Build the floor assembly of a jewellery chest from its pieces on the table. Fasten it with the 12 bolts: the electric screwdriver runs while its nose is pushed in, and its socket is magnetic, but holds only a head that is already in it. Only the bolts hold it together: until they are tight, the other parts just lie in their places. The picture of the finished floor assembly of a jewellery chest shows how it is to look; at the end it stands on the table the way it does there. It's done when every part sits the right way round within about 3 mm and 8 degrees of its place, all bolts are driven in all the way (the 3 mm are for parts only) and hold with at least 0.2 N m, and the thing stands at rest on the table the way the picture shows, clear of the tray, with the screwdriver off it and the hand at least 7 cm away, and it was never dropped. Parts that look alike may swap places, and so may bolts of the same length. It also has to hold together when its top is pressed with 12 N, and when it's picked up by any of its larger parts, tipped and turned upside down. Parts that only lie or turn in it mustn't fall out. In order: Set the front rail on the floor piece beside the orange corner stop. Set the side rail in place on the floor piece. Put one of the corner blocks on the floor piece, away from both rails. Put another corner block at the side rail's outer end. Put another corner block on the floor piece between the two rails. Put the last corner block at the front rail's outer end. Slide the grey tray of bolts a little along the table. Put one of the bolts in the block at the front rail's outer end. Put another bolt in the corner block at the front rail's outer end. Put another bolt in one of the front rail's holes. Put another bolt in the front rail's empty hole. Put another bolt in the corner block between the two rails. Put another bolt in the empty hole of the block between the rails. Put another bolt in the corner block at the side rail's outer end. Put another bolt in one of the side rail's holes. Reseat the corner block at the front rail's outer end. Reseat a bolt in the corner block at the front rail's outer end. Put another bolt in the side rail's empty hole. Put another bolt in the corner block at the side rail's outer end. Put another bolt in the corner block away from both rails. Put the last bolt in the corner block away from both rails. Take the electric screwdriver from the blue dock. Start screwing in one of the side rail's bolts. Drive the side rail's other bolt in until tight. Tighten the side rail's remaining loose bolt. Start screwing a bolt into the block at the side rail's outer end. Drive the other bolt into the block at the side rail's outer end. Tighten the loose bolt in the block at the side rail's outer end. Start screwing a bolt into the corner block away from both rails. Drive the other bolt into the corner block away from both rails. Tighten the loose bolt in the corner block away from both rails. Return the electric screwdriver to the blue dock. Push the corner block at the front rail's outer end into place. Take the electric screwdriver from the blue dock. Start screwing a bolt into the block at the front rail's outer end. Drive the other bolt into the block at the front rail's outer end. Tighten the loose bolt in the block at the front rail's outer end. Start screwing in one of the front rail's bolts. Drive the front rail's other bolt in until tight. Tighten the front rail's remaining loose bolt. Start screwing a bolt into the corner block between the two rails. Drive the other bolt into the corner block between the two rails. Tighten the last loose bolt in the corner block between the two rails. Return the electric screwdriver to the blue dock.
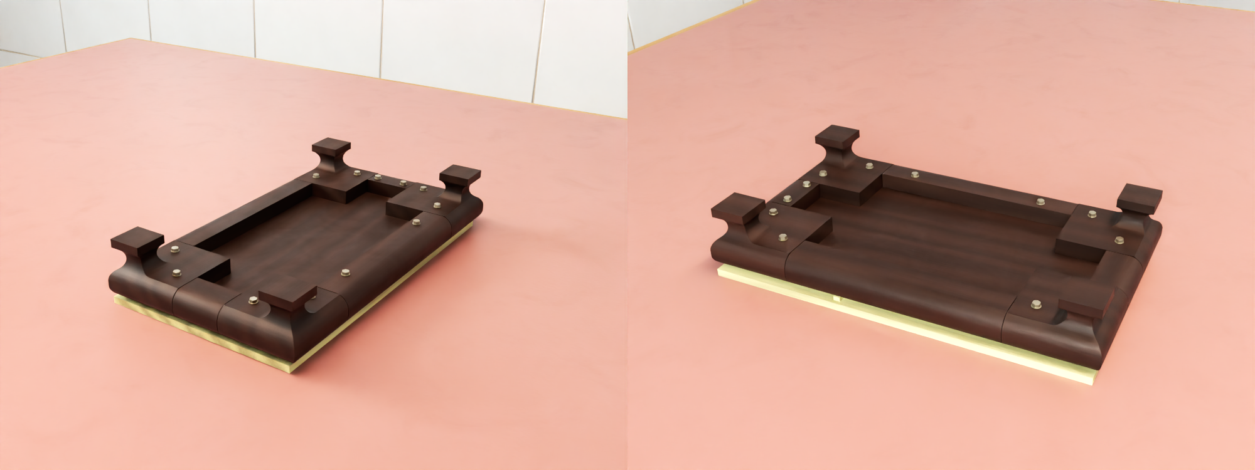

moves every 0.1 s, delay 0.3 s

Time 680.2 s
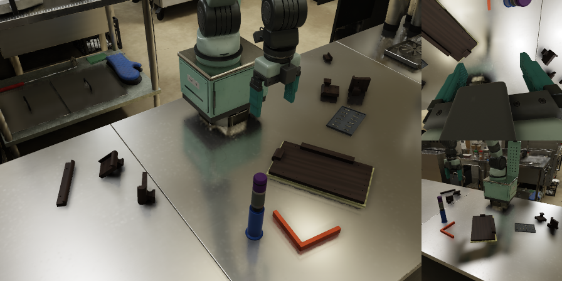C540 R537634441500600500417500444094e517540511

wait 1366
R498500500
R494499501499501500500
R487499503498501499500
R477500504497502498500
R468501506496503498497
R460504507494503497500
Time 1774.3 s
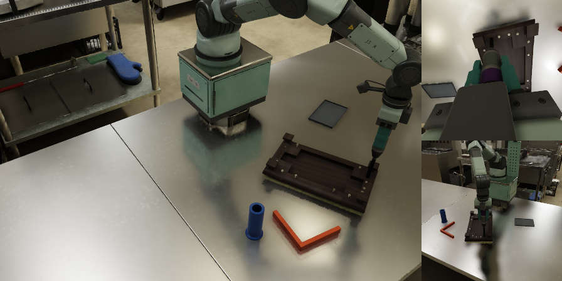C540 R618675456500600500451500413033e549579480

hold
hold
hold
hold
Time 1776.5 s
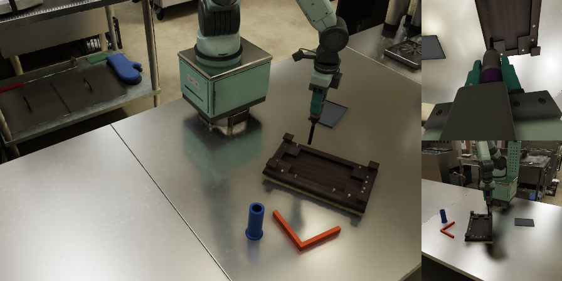C540 R575668487500600501451501413033e523547498

hold
hold
hold
hold
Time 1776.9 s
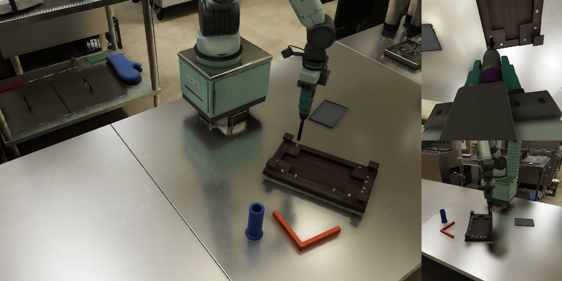C540 R571668490499600502451502413033e521546501

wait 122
R500500500
R500503500
R500505501
R500507501
R500507501
R500505501
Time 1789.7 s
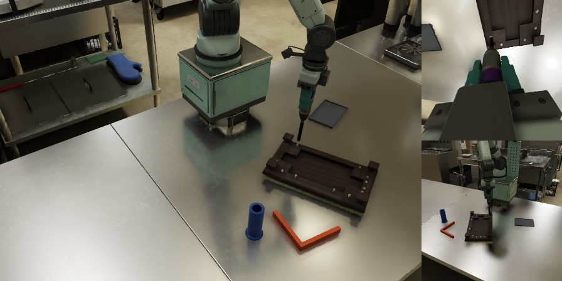C540 R571669490499600502451502413033e522546500

R500503501
R500502501
hold
R499500501499500500500
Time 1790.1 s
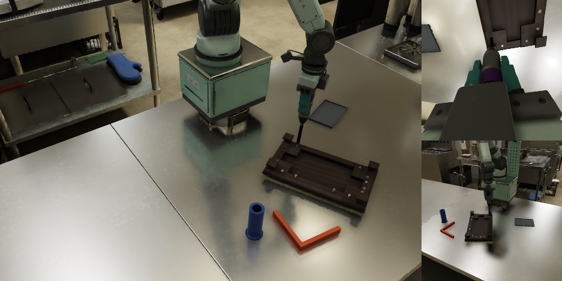C540 R571672491499600502451502413033e524548498

Re498500500
hold
R500500501
hold
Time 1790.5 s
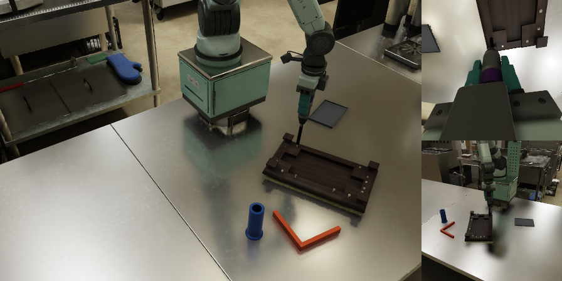C540 R571672491499600501451501413033e524548498

R500500501499500500500
R500501500
R500502500
R500503500
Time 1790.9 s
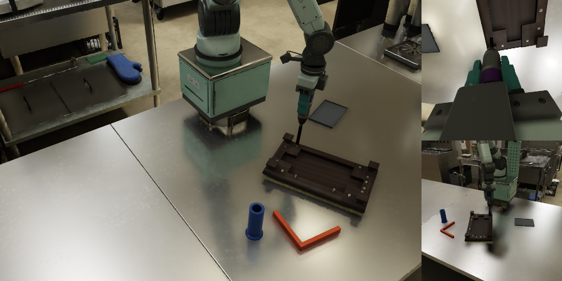C540 R571673491499600501451500413033e524548499

R500504501
R499505501
R499506500
R499505501500499500500
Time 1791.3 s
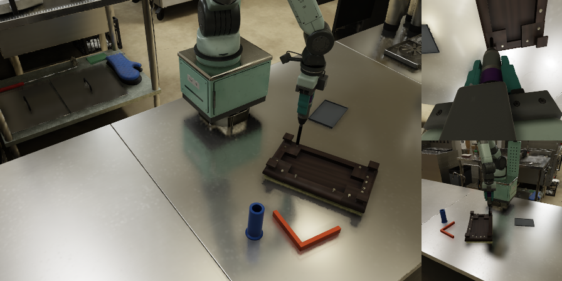C540 R571673491499600500451500413033e525548499

hold
hold
R500503500
hold
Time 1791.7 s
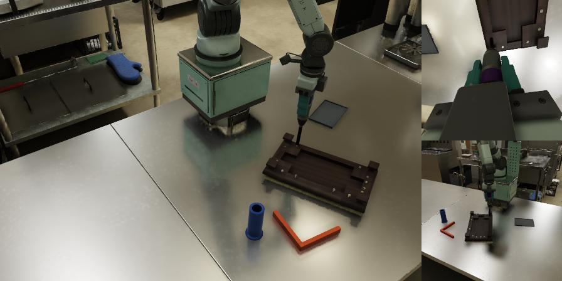C540 R571674492500600500451500413033e525548498

hold
hold
hold
R499503500
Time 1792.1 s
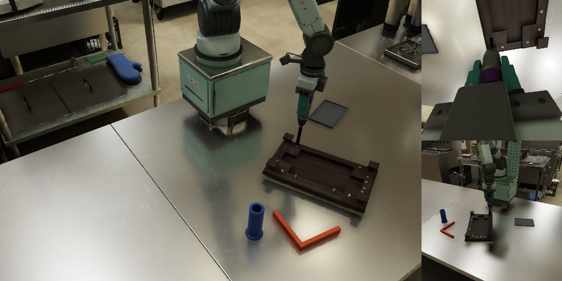C540 R571674492499600500451500413033e526548498

hold
hold
R500503501
hold
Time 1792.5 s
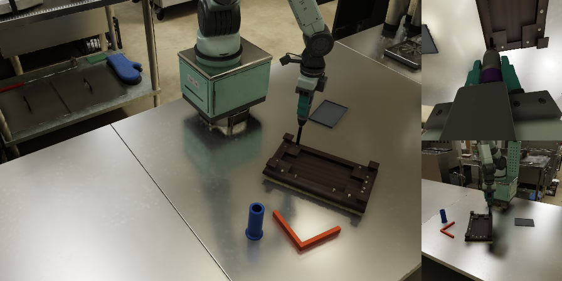C540 R571674491500600500451500413033e525548498

hold
hold
hold
hold
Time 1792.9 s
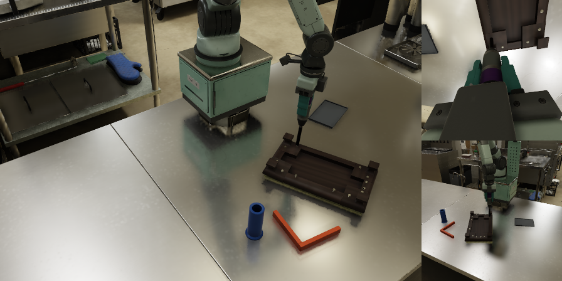C540 R571674492499600500451500413033e526548498

R499502500500499500500
R499500500500497500500
R499496500500496500500
R500489500
